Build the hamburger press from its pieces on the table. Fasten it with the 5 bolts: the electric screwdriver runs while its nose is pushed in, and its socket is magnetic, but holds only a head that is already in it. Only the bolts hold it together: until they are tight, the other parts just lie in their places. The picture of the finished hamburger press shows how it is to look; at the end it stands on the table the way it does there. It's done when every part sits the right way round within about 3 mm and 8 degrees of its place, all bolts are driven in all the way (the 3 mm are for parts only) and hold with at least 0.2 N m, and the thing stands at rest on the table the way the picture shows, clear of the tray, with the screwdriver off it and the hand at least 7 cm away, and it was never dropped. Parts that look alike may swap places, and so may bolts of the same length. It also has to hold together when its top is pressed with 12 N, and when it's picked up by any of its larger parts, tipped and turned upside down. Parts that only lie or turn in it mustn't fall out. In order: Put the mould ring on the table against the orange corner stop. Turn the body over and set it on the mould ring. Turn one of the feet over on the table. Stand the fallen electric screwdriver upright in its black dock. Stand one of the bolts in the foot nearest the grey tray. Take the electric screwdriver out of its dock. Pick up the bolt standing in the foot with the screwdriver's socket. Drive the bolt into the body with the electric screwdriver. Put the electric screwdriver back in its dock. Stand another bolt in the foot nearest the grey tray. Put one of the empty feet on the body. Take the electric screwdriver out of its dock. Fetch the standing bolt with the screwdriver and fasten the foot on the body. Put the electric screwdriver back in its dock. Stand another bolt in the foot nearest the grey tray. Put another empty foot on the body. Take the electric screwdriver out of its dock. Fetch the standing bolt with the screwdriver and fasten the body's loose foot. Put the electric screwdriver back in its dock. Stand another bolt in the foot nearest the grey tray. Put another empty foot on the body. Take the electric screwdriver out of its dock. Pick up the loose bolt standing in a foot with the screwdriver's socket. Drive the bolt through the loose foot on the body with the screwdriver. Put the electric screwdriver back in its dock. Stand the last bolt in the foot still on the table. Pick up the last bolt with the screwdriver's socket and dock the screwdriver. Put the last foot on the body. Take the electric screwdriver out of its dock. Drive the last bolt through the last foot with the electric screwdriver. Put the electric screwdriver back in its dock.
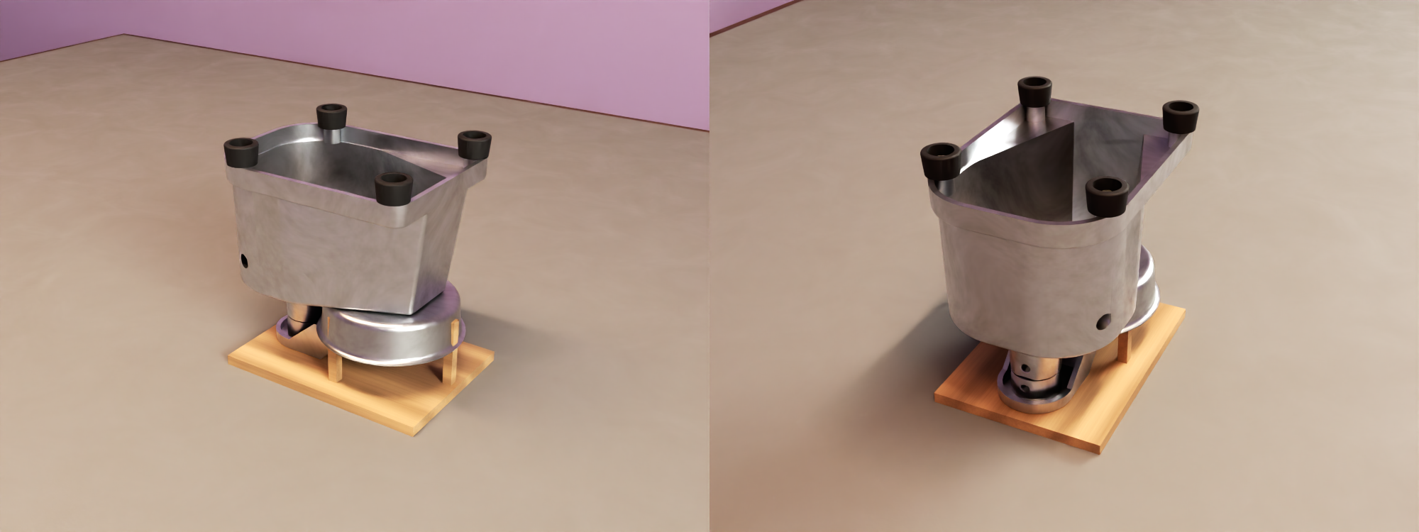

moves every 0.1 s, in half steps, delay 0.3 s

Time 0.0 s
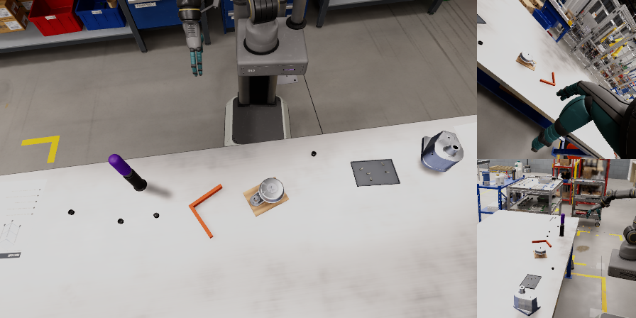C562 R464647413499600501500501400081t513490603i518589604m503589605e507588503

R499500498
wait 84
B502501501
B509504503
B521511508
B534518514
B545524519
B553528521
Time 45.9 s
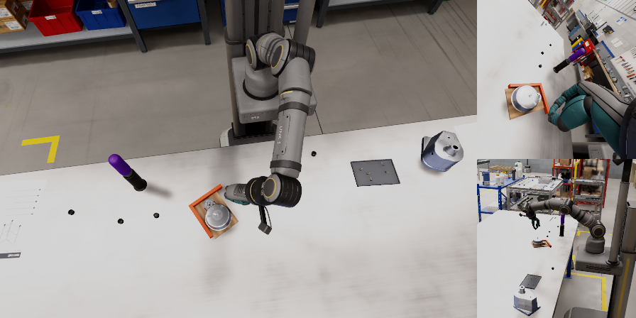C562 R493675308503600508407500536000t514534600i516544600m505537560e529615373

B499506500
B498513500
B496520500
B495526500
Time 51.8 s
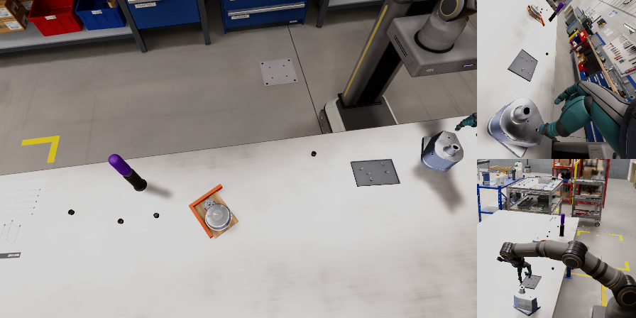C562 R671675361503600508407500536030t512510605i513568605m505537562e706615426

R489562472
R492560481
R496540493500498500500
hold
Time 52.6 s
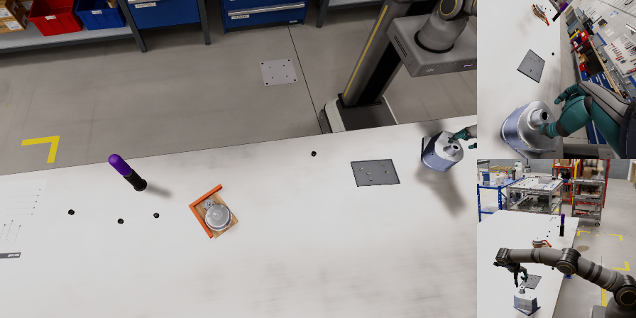C562 R669684355503600508406500535030t513510605i513568605m505537562e703624420

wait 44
R500500500
R500506500
R501514502
R499526503
R499534503
R499536503
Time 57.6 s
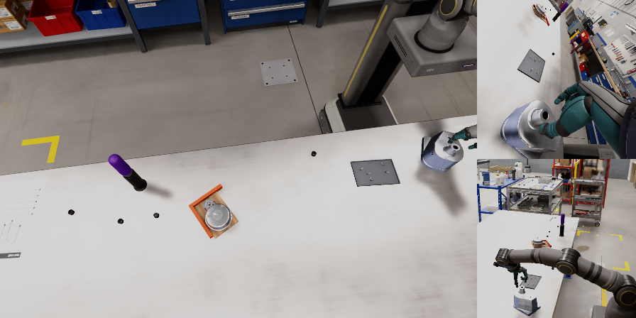C562 R669684354503600508406500535030t513510605i513568605m505537562e703624420

R499532503500498500500
R501524502
R500518500
hold
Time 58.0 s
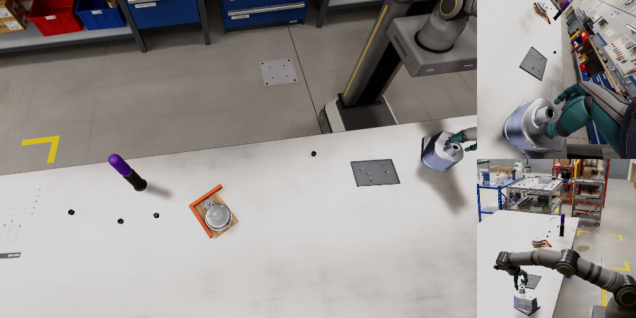C562 R669689355503600508406500535030t513510605i513568605m505537562e704626419

hold
hold
Rt500504499i500496500
Rt500505499i500495500
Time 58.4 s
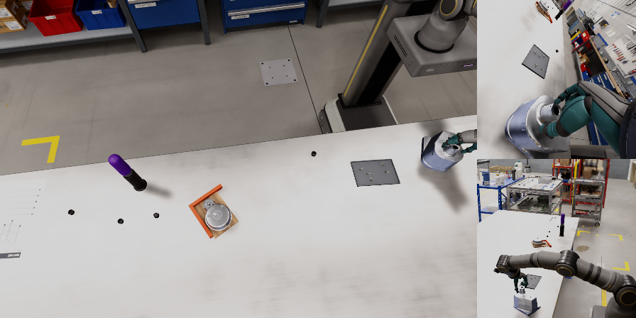C562 R669693355503600508406500534030t513510605i513568605m505537562e704626419

Ri500495500
Rt500504500i500495500
Rt500504500i500495500
hold
Rt500504500i500495500
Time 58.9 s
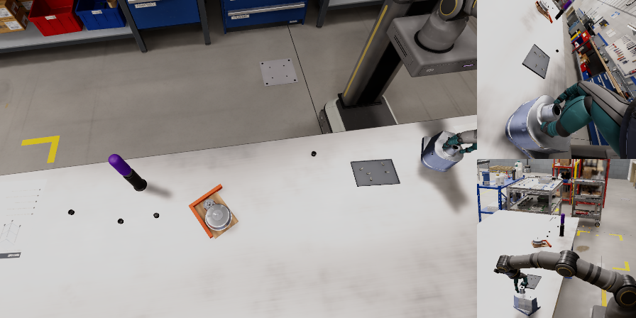C562 R669693355503600508406500534024t513514604i513564605m505537562e704626419

Ri500495500
Rt500504500i500501500
Rt500504500i500501500
Rt500504500
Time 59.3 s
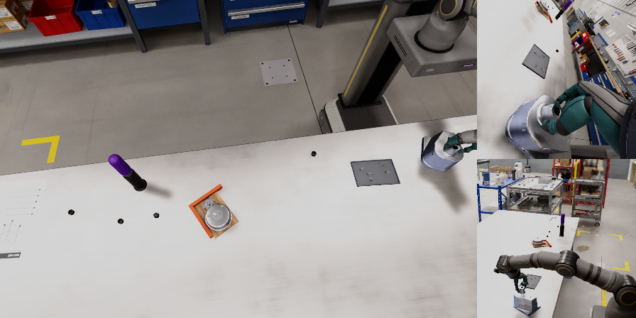C562 R669693355503600508406500534018t513518604i513560605m505537562e704626419

Rt500504500
Rt500501500i500497500
Rt500506498i501491498m500500499
Rt501512496i502485496m500500497
Rt501515495i502483495
Rt501515496m500500497
Rm500500497
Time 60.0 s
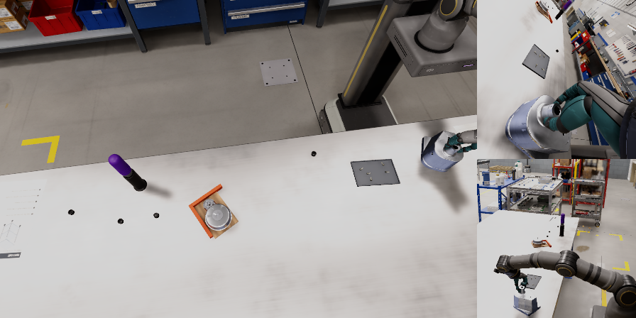C562 R669693355503600508406500534012t513523604i513558605m505537561e704626419

hold
Rm500500497
hold
R499496503m500500498
R504490512m500500498
R509480520m500500498
R513474525500492500500m500500498
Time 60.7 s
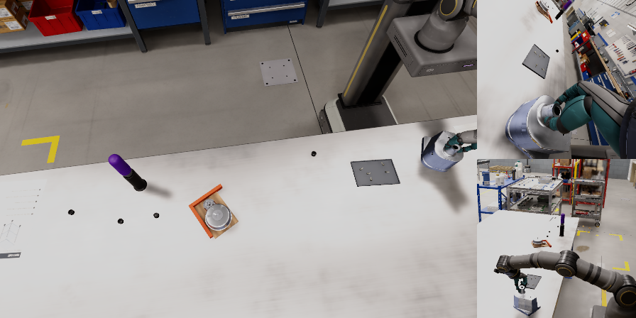C562 R669693355503600508406500534012t513523604i513558605m505537556e704626419

R517474523500484500500m500501498
R516480509500470500500
R518486495500462500500
R515492485500454500500
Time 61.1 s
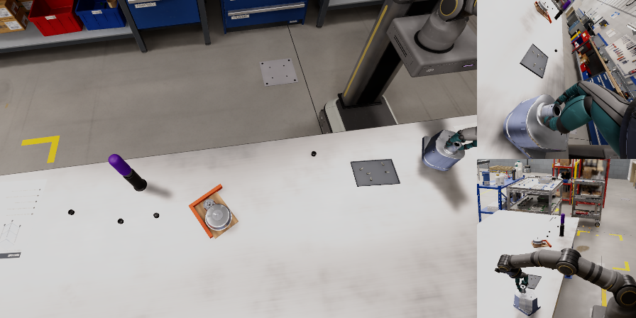C562 R670691357503600508406500534012t513523604i513558605m505537554e706623421

R515496481500452500500
R514496479500450500500
R515496481500450500500
R513496482500450500500
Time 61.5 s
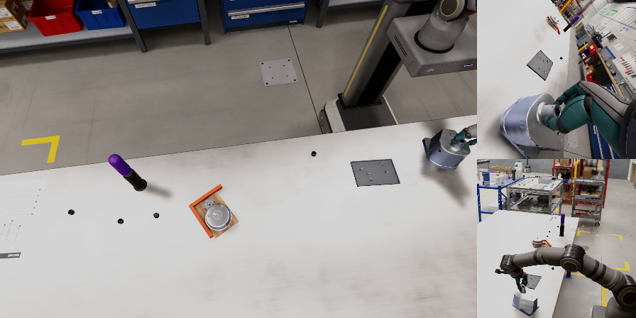C562 R673689357502600509401500516012t513523604i513558605m505538553e709617425

R514496483500450500500
R514496483500450500500
R513496486500450500500
R513496486500450500500
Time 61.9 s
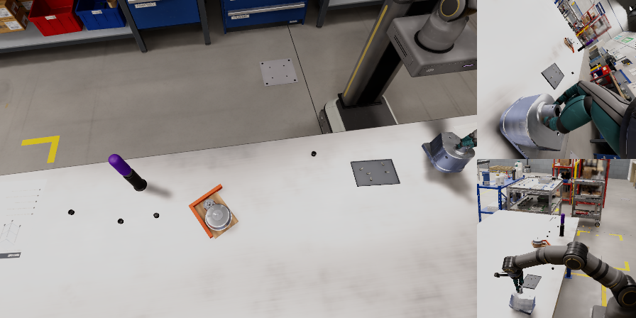C562 R675688354499600509401500489012t513523604i512558605m505538553e710613428

R514496488500452500500
R514496488500452500500
R512498489500452500500
R510498490500450500500
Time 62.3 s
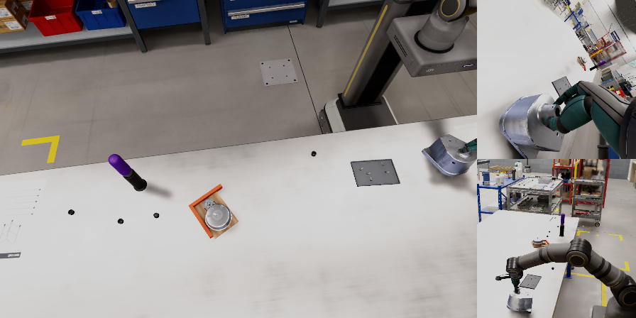C562 R677688352497600509408500462012t513523604i512558605m505538553e710609431

R510498490499450498500
R509496491499450498500
R509496491499450498500
R508496493500450500500
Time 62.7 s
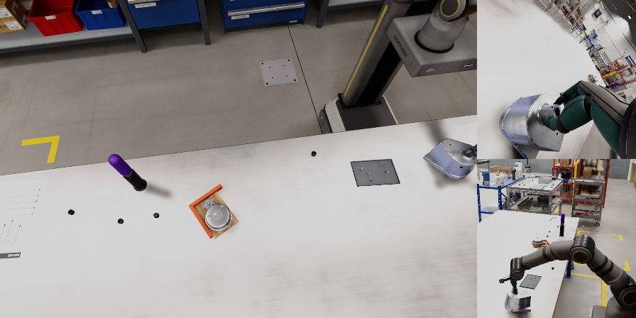C562 R679688350494600508421500439012t513523604i512558605m505538553e709606434

R508496493500450500500
R506496494500450500500t500515495
R503496496498454496500
R488492502493468483500
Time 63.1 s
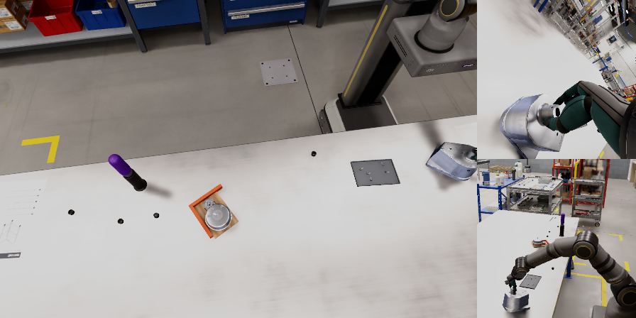C562 R681688348493600506441501419012t513523604i512558605m505538553e705603436

R473486508488482470500
R461482512484494458500
R456482515482500455500t499515496
R454486516483500452500
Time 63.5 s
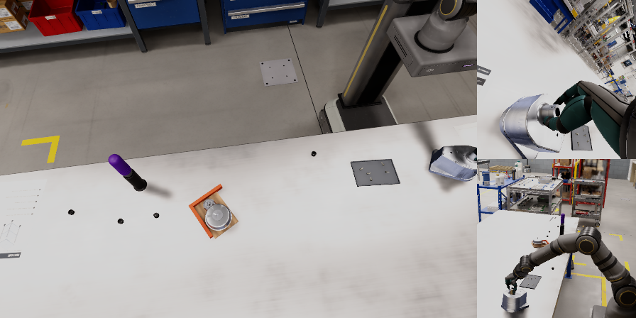C562 R681688347493600504463501407012t514523604i512558605m505538553e699600437

R452488517483500452500
R451490515483500452500
R450492516483502452500i502486496
R448494517481502453500t498516495
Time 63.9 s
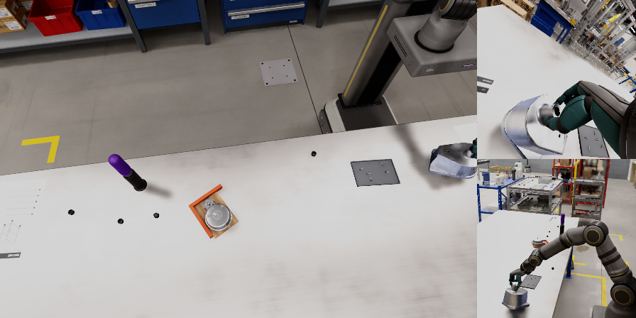C562 R676686349516599495466501406013t514522604i512557605m505538553e683597442

R444496519483502457500
R436496521487500468500
R430500522
R432504521497500490500
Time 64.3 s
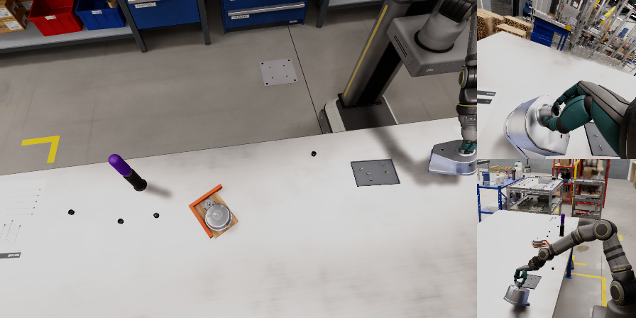C562 R670684352539591486466501406013t514522604i513556605m505538553e661601450

R439510522499500494500
R450512518
R463512516
hold
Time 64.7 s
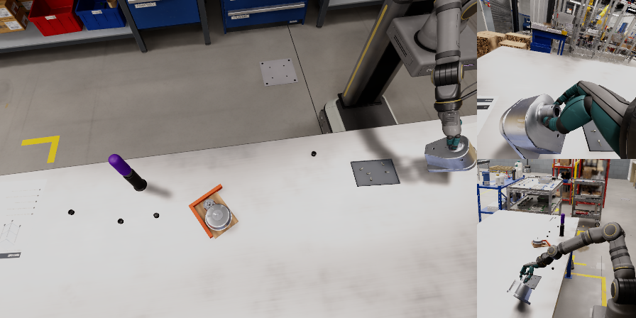C562 R660683355551584481466500406013t514522604i513556605m505538553e647608458

hold
R498504501
hold
hold
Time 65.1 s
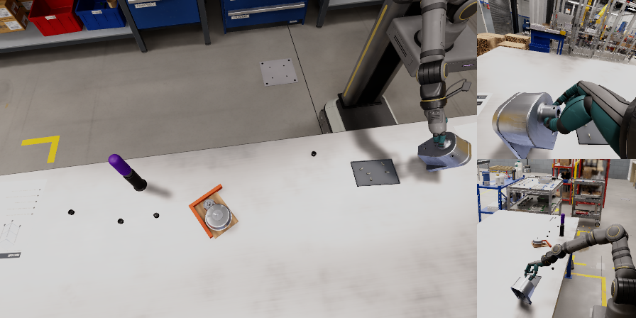C562 R653684358552583481466500406013t512522604i513557605m505538553e643611462

R501502497t502516496
hold
hold
Ri502487496
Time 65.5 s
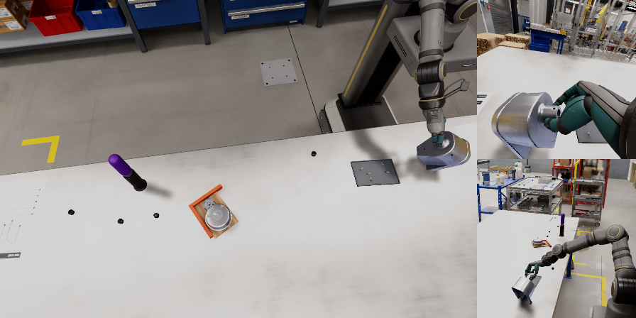C562 R653684358552583481466500406013t511522604i513557605m505538553e643612462

hold
Rt503516495
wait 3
Rt502516496
R499502498
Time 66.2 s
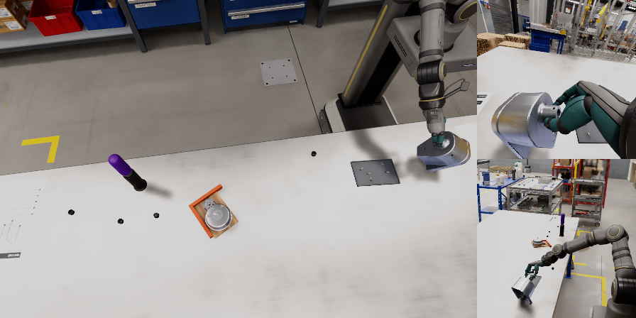C562 R653684358552583481466500406013t511522604i513557605m505538553e643612462

R489508501
R477514503499500498500
R461526508
R450536513498500496500
R447546515t503517496
R447554515500500496500t503517495i502488497
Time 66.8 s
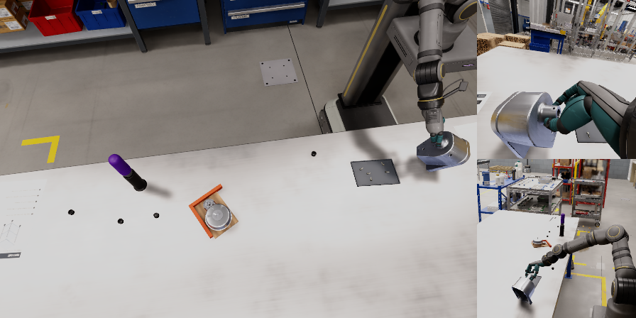C562 R652685359552583481466500406013t512522604i513556605m505538553e643612462

R448556517497500490500
R446556518496500484500e455584526
R445556521491500475500
R444554523488500465500
